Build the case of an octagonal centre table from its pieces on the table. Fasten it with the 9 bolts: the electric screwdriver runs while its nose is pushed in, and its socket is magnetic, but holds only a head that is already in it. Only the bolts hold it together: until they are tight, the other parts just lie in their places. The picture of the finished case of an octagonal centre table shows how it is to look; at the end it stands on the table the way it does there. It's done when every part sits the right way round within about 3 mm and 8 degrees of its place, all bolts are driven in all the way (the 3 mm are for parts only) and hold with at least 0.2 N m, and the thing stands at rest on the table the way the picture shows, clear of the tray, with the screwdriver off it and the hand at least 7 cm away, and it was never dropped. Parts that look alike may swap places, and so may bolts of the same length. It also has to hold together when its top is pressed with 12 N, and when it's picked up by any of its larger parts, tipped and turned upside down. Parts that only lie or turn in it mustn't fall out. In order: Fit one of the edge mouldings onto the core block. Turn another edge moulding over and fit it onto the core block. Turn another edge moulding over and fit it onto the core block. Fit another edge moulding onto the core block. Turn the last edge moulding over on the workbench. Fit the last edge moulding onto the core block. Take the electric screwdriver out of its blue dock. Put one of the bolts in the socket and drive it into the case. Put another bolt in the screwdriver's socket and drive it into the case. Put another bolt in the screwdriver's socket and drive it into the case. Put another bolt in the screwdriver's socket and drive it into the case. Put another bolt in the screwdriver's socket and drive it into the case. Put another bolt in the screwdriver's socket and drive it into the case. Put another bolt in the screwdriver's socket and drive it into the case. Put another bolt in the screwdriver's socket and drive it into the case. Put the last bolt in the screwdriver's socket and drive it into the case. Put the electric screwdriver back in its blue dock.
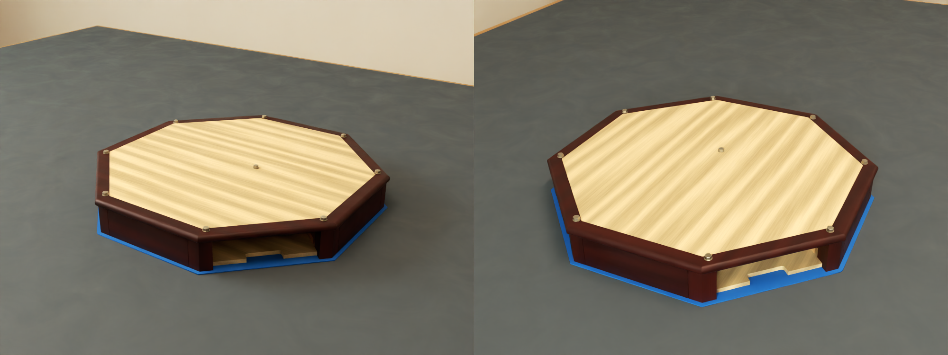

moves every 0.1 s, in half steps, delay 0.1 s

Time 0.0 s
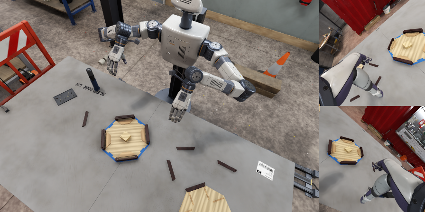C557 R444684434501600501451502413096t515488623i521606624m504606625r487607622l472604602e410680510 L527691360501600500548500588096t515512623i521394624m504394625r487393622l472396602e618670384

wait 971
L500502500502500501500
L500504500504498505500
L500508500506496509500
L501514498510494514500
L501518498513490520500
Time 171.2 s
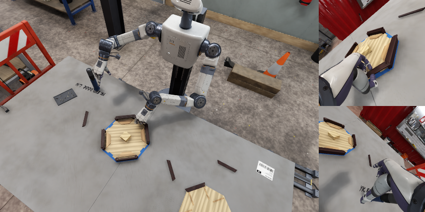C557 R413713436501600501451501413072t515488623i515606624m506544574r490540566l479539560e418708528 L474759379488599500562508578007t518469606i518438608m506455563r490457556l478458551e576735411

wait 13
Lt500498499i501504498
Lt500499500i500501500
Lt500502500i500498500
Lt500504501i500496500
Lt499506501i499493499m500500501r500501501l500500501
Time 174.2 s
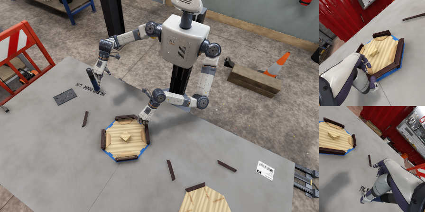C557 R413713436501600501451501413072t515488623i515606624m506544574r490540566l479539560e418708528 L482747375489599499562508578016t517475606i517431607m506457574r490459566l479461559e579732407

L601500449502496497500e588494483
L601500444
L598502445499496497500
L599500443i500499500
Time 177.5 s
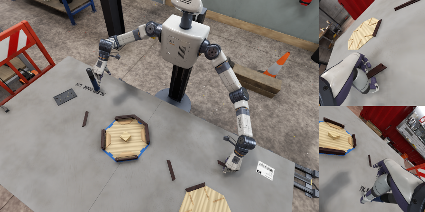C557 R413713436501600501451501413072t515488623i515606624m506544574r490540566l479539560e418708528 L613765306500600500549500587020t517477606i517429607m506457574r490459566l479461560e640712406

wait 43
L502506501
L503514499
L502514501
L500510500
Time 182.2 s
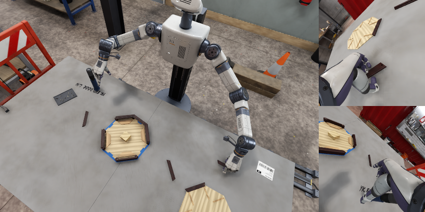C557 R413713436501600501451501413072t515488623i515606624m506544574r490540566l479539560e418708528 L613767306500600500549500587020t517477606i517429607m506457574r490459566l479461560e640713406

hold
L500504500
hold
Lt500495500i500504501
L500502500
Li500504500
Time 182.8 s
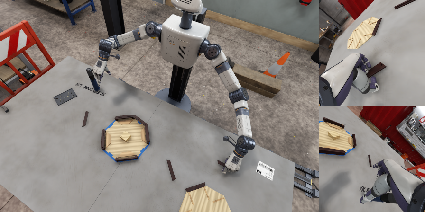C557 R413713436501600501451501413072t515488623i515606624m506544574r490540566l479539560e418708528 L613767305500600500549500587017t517475606i517431607m506457574r490459566l479461560e639713406

Lt500498500i500505500
hold
Lt500498500i500504500
Lt501498500i501504500
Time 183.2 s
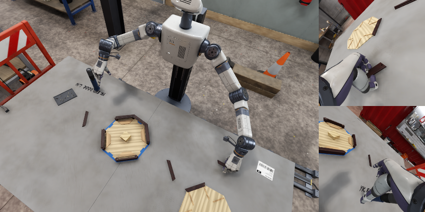C557 R413713436501600501451501413072t515488623i515606624m506544574r490540566l479539560e418708528 L613767305500600500549500587011t517472606i518435607m506457574r490459566l479461560e639713406

Lt501497500i501504500
Lt500499500i500500501
Lt500499499i500501499m500500499r500500499l500500499
Lt500497498i500504498m500500497r500500497l500500497
L500502500l501500497
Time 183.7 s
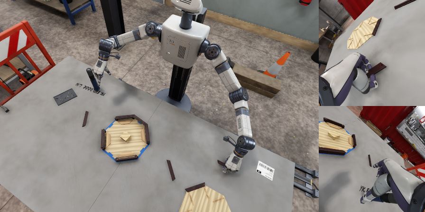C557 R413713436501600501451501413072t515488623i515606624m506544574r490540566l479539560e418708528 L613767306500600500549500587008t517470606i518437607m506457574r490459566l479461559e639713406

Lt501496499i501505499m500500497r500500497l501499497e493510503
Lm500500497r500500497l501499497
Lt500497499m500500497
Lm500500497r500500497l500500498
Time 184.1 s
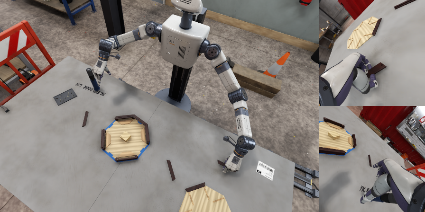C557 R413713436501600501451501413072t515488623i515606624m506544574r490540566l479539560e418708528 L613767306500600500549500587007t518469606i518438607m506457570r490459561l479460555e639714406

Lm500500497l500500498
Lm500500497r500499497l500500498
Lm500500497l500499498
Lm500500497r500499498
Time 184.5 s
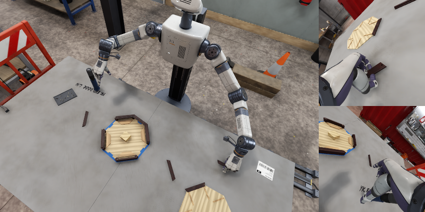C557 R413713436501600501451501413072t515488623i515606624m506544574r490540566l479539560e418708528 L613767306500600500549500587007t518469606i518438607m506457566r490459558l479460552e639714406

Lm500499498
Lr499499499l500499499
Lm500499499
Lr500499499
Lr500499499
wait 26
L499498502
L496482502
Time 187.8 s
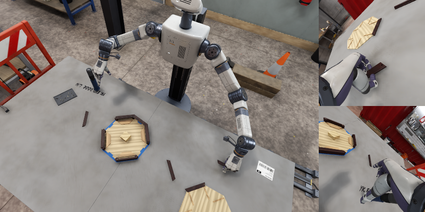C557 R413713436501600501451501413072t515488623i515606624m506544574r490540566l479539560e418708528 L613767306500600500549500587007t518469606i518438607m506455563r490457556l478458551e639714406

L487462506502502504500
L462448518508504510500
L436446532515508517500
L419448540520510520500
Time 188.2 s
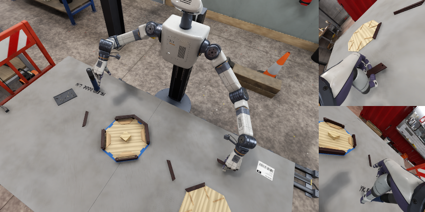C557 R413713436501600501451501413072t515488623i515606624m506544574r490540566l479539560e418708528 L610761307497600502550499587007t518469606i518438607m506455563r490457556l478458551e640713407

R501500498t500505501i500495501 L412450543521512523500
R511500490491502492500t500512502i500489502 L410454546521512523500
R524502482479506484500t500514501i500487501 L411460549521512523500
R533502476474508478500t500511498i500487494 L408466550521512523500
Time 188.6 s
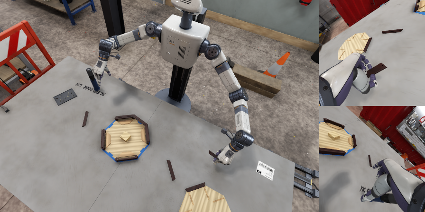C557 R414713435502600499450501413063t515493624i515599625m506544574r490540566l479539560e418709528 L592751317484597516557496582007t518469606i518438607m506455563r490457556l478458551e638713405

R536502474470508476500t500510492i500489489 L406470548521512523500
R538502472470508476500t500512484i500488483 L405474546521512523500
R540502471469508475500t501510485i501489488 L405476546521512523500
R540502471469508475500t501511490i501490494 L404476547521512523500
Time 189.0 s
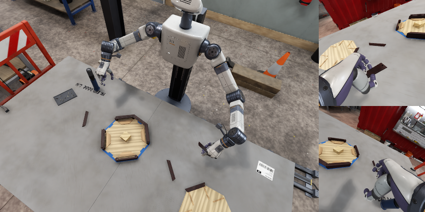C557 R421714429517596480445493417037t516511617i515581614m506544574r490540566l479539560e422716529 L573744327471591531564494577007t518469606i518438607m506455563r490457556l478458551e634716404

R539504473469508475500t500503498i500499500 L407478547521510523500
R540504471469508475500t500512497i501492497m500500497r500500498l500500498 L408476550521512523500
R539506470469510475500t501520493i503483492r500500497l500500497 L409476551521512523500
R539506470469510475500t502523491i504480490m500500497r500500497l501500497 L407476551521512523500
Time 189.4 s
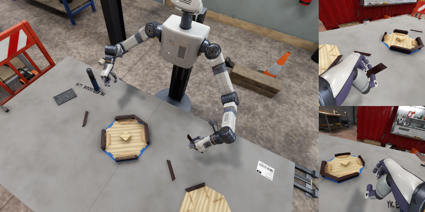C557 R430714423531586459439485422023t516520607i517573608m506544574r490540566l479539559e430726530 L554739337461580545570494571007t518469606i518438607m506455563r490457556l478458551e626720403

R539506470468510476500t502514494i502488495m500500497r500500497l501501497 L405476550521510523500
R539504470468508476500t499486505i497513507m500500502r500500502l500500502 L405474550521512523500
R541504470469508475500r500500502l500500502 L405474550521512523500
R540504469470508476500t499485505 L405476550521512523500
